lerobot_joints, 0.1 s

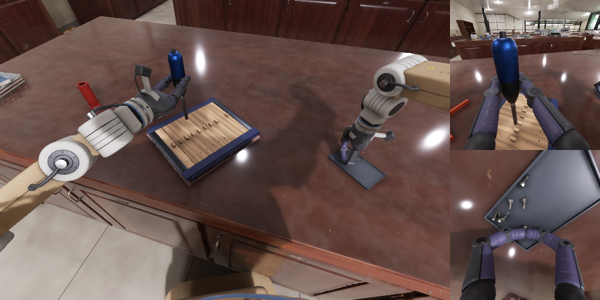R joints 89 43 -109 57 -70 9 -53, 456 -459 2, 0 0 -100, -93 36 0, 0, tips 0 -7 129, 0 6 129. L joints 48 25 -54 104 -5 -31 143, 572 20 263, 78 -62 -7, -62 -78 3, 21, tips 0 -9 150, 0 -46 156. Torso joints 438. Base. Head -8 50. Camera 105 -12 542, 63 -9 -77, -14 -99 0
{"right_j1.pos": 89.4, "right_j2.pos": 43.4, "right_j3.pos": -109.2, "right_j4.pos": 57.5, "right_j5.pos": -70.5, "right_j6.pos": 9.3, "right_j7.pos": -53.1, "right_grip.pos": 0, "right_thumb_x.pos": 0.0, "right_thumb_y.pos": -6.8, "right_thumb_z.pos": 128.6, "right_index_x.pos": 0.0, "right_index_y.pos": 6.1, "right_index_z.pos": 129.5, "left_j1.pos": 48.2, "left_j2.pos": 24.9, "left_j3.pos": -53.9, "left_j4.pos": 104.2, "left_j5.pos": -5.5, "left_j6.pos": -31.0, "left_j7.pos": 143.1, "left_grip.pos": 16, "left_thumb_x.pos": 0.0, "left_thumb_y.pos": -8.6, "left_thumb_z.pos": 150.1, "left_index_x.pos": 0.0, "left_index_y.pos": -45.9, "left_index_z.pos": 156.3, "t1.pos": 437.6, "forward.pos": 0.0, "left.pos": 0.0, "turn_left.pos": 0.0, "pan.pos": -7.9, "tilt.pos": 50.1}

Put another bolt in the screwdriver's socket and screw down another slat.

{"right_j1.pos": 90.0, "right_j2.pos": 43.8, "right_j3.pos": -109.0, "right_j4.pos": 58.1, "right_j5.pos": -71.1, "right_j6.pos": 9.2, "right_j7.pos": -52.9, "right_grip.pos": 0, "right_thumb_x.pos": 0.0, "right_thumb_y.pos": -2.8, "right_thumb_z.pos": 126.6, "right_index_x.pos": 0.0, "right_index_y.pos": -2.2, "right_index_z.pos": 124.3, "left_j1.pos": 48.3, "left_j2.pos": 25.0, "left_j3.pos": -53.9, "left_j4.pos": 104.3, "left_j5.pos": -5.5, "left_j6.pos": -31.0, "left_j7.pos": 143.0, "left_grip.pos": 5, "left_thumb_x.pos": 2.0, "left_thumb_y.pos": -61.1, "left_thumb_z.pos": 102.1, "left_index_x.pos": -2.0, "left_index_y.pos": 26.0, "left_index_z.pos": 139.3, "t1.pos": 437.7, "forward.pos": 0.0, "left.pos": 0.0, "turn_left.pos": 0.0, "pan.pos": -7.8, "tilt.pos": 50.1}
